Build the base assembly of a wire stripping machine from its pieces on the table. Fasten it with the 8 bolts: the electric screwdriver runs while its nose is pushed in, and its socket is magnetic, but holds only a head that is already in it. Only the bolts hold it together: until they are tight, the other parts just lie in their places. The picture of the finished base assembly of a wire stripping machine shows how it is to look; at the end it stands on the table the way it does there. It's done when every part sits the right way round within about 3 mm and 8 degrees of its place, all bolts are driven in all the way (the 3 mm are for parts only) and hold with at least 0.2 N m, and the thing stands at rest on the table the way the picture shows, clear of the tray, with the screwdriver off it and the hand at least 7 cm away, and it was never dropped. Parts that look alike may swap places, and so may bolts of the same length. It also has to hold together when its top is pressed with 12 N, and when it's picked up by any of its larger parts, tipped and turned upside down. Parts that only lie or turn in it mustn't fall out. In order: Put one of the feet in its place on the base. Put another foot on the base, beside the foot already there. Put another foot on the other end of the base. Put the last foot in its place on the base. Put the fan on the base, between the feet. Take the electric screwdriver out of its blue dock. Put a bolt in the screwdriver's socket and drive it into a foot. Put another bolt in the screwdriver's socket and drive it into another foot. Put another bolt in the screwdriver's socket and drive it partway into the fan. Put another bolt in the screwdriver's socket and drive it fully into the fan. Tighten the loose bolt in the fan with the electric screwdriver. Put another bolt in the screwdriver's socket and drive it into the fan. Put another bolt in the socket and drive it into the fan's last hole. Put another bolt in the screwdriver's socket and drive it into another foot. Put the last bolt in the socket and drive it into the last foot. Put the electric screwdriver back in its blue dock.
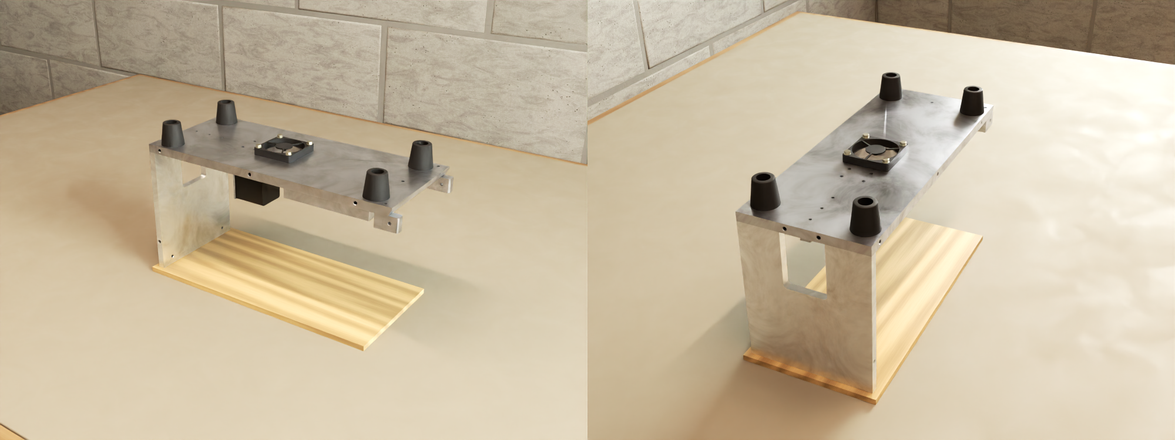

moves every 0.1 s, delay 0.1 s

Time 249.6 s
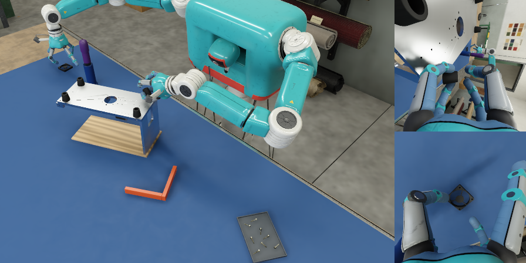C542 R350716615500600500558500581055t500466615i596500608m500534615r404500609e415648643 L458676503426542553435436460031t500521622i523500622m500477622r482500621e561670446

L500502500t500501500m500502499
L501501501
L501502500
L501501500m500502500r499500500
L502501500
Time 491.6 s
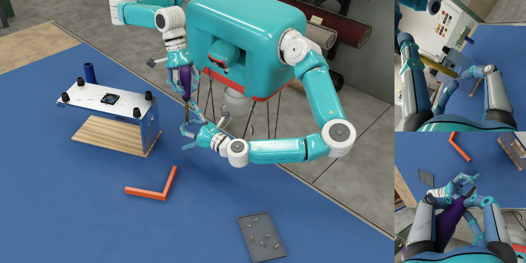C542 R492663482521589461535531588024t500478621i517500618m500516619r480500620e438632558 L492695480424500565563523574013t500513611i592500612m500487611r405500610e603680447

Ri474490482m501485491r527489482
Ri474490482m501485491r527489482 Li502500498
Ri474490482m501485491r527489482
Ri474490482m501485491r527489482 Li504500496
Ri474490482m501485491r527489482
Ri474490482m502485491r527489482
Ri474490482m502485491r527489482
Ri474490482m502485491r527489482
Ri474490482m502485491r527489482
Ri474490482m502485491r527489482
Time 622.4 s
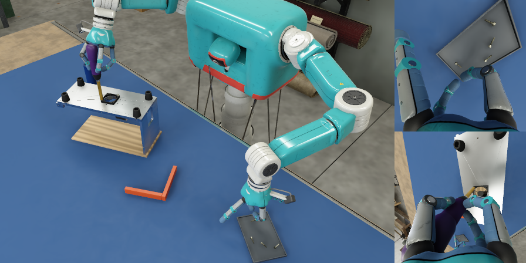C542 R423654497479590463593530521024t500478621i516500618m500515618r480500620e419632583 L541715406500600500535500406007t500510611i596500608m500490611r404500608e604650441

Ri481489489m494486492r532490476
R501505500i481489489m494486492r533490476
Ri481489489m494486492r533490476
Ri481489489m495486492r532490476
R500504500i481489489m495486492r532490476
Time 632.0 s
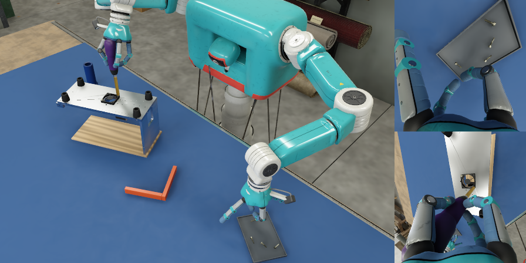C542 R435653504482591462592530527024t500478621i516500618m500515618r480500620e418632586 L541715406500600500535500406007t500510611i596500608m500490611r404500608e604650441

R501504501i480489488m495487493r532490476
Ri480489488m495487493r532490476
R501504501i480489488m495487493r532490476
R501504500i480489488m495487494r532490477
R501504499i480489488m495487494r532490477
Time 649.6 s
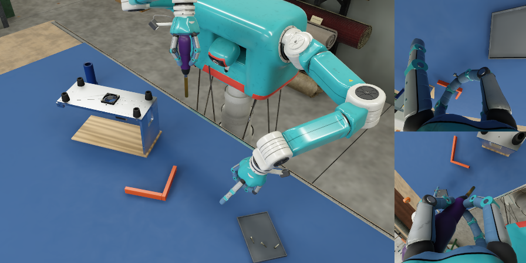C542 R493638481503591459569528567024t500478621i516500618m500515619r480500620e449618554 L531704425467590529571544444000t500504611i581500620m500494611r419500620e613648443

Ri479489487m497487493r530490479 L488493522517485506500
Ri479489487m497487493r530490479 L488493521518485505500
Ri479489487m497487493r530490479 L488493521518486505500
Ri479489487m497487493r530490479 L488494522518487504500m500511491
Ri479489487m497487493r530490479 L488494523519488503500
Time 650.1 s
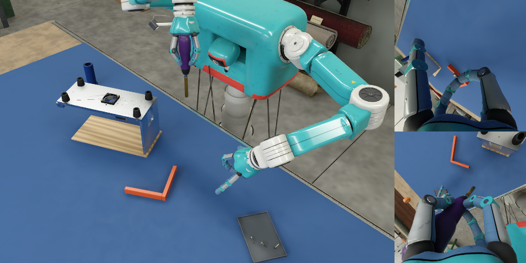C542 R493638481503591459569528567024t500478621i516500618m500515618r480500620e449618554 L524700437449573545576563484000t500504611i581500620m500494611r419500620e616650445

Ri479489487m497487493r530490479 L488494523520489503500
Ri479489487m497487493r530490479 L488495522521489503500
Ri479489487m497487493r530490479 L487495522521490503500
Ri479489487m497487493r530490479 L486495523521491502500
Ri479489487m497487493r530490479 L486495523521492502500
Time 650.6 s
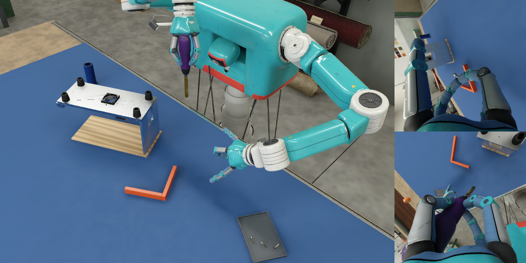C542 R493638481503591459569528567024t500478621i516500618m500515618r480500620e449618554 L516698450435551557572564525000t500504611i581500620m500494611r419500620e617656445

Ri479489487m497487493r530490479 L487495522522492501500
Ri479489487m497487493r530490479 L487495522522493501500
Ri479489487m497487493r530490479 L486496521522495501500t500495496
Ri479489486m497487493r530490479 L485496521523496501500
Ri479489486m497487493r530490479 L485497522523496501500
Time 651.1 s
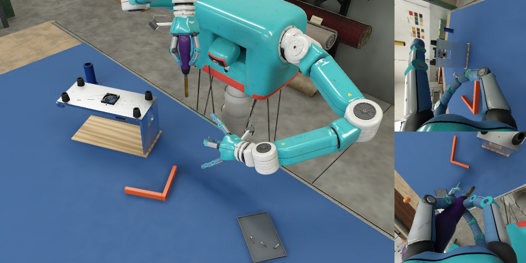C542 R493638481503591459569528567024t500478621i516500618m500515618r480500620e449618554 L508696462427524564567546558000t500505611i581500620m500494611r419500620e614666446

Ri479489486m497487493r530490479 L484497523520497501500
Ri479489486m497487493r530490479 L481497523517498500500
Ri479489486m497487493r530490479 L480498522513499500500
Ri479489486m497487493r530490479 L481499521508499500500
Ri479489486m497487493r530490479 L484499519504499500500
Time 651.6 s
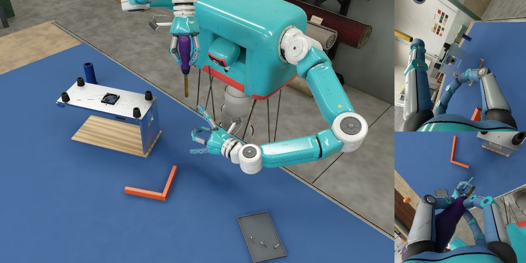C542 R493638481503591459569528567024t500478621i516500618m500515618r480500620e449618554 L498695474424502565564525573000t500505611i581500620m500494611r419500620e608677447

Ri479489486m497487493r530490479 L486499516502500500500
Ri479489486m497487493r530490479 L490499511
Ri479489486m497487493r530490479 L494498507
Ri479489486m497487493r530490479 L497498504
Ri479489486m497487493r530490479
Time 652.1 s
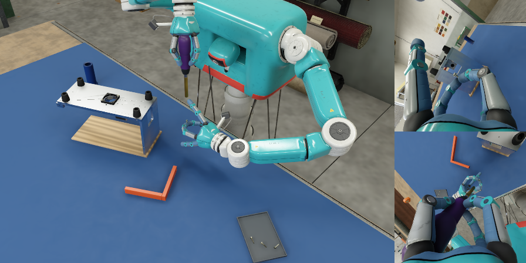C542 R493638481503591459569528567024t500478621i516500618m500515618r480500620e449618554 L492695480424500565564522574000t500505611i581500620m500494611r419500620e603679447

Ri479489486m497487493r530490479
Ri479489486m497487493r530490479
Ri479489486m497487493r530490479
Ri479489486m497487493r530490479 L501498501
Ri479489486m497487492r530490479
Ri479489486m497487492r530490479
Ri479489486m497487493r530490479
Ri479489486m497487493r530490479
Ri479489486m497487493r530490479
Ri479489486m497487493r530490479
Ri479489486m497487493r530490479
Ri479489486m497487493r530490479
Ri479489486m497487493r530490479
Ri479489486m497487493r530490479
Ri479489486m497487493r530490479
Ri479489486m497487493r530490479
Ri478489486m497487493r530490479
Ri478489486m497487493r530490479 Lm500511490
Ri478489486m497487493r530490479
Ri478489486m497487493r530490479
Ri478489486m497487493r530490479
Ri478489486m497487493r530490479
Ri478489486m497487493r530490479
Ri478489486m497487493r530490479
Ri478489486m497487493r530490479
Ri478489486m497487493r530490479
Ri478489486m497487493r530490479
Ri478489486m497487493r530490479
Ri478489486m497487493r530490479
Ri478489486m497487493r530490479
Ri478489486m497487493r530490479
Ri478489486m497487493r530490479
R501499501500499501500i478489486m497487493r530490479
R500503501500496501500i478489486m497487493r530490479
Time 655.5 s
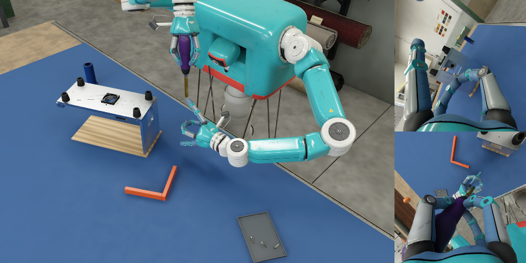C542 R493638481502591459568529567024t500478621i516500618m500515618r480500620e449618554 L492695480424500565564522574000t500505611i581500620m500494611r419500620e603679447

R499508501500492500500i478489486m497487493r530490479
R498513502500488500500i478489486m497487493r530490479 Lt500495497
R499518502500484500500i478489486m497487493r530490479
R499523501500481500500i478489486m497487493r530490479
R499523501500481500500i478489486m497487493r530490479
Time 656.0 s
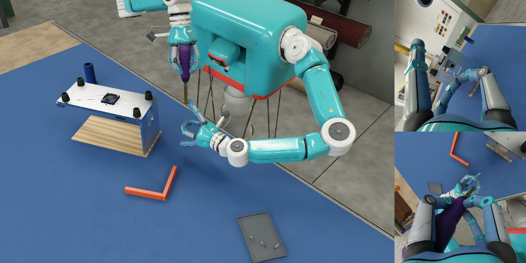C542 R492648481513591461549528582024t500478621i516500618m500515618r480500620e444627555 L492695480424500565564522574000t500504611i581500620m500494611r419500620e603679447

R499519501500483500500i478489486m497487493r530490479
R500514501499487500500i478489486m497487493r530490479
R501509501499492500500i478489486m497487493r530490479
R500503501500496500500i478489486m497487493r530490479e499509499
Ri478489486m497487493r530490479
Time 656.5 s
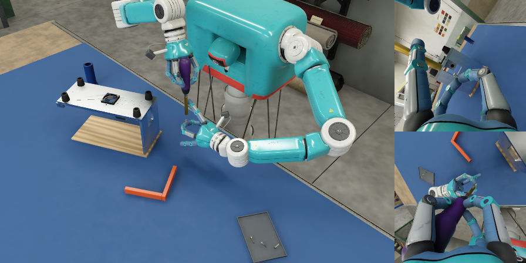C542 R492656482521591464530529591024t500478621i516500618m500515618r480500620e441634555 L492695480424501565564522574000t500504611i581500620m500494611r419500620e603680447

R501498501i478489486m497487493r530490479
Ri478489486m497487493r530490479
Ri478489486m497487493r530490479
Ri478489486m497487493r530490479
Ri478489486m497487493r530490479
Ri478489486m497487493r530490479
Ri478489486m497487493r530490479
Ri478489486m497487493r530490479
Ri478489486m497487493r530490479
Ri478489486m497487493r530490479
